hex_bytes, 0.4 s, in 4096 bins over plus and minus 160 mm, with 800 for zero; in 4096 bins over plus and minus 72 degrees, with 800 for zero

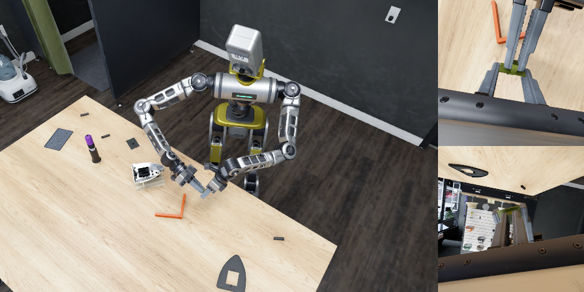R -14 1308 834, 75 40 -53, 39 38 84, 7. L 5 1316 820, -53 84 -13, 39 38 84, 38. Base. Camera 2222, 4 76 64, 100 -5 0

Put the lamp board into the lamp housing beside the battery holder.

800800800800800800EE3800800800800800800855800800800
